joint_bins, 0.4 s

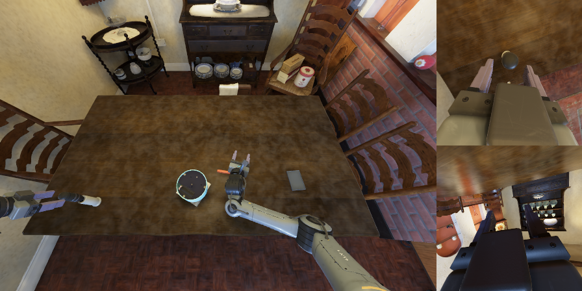R joints 26 17 -81 83 78 -49 -156, 548 -127 131, 89 -27 -36, 29 96 0, 60. L joints 61 104 -89 85 -47 24 49, 313 678 218, 33 -19 -93, -50 -87 0, 63. Torso joints 738. Base. Head 0 62. Camera 224 0 853, 47 0 -88, 0 -100 0

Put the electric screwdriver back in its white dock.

128 128 128 127 127 128 129 163 139 132 126 129 117 128 123 170 129 128 128 128 128 128
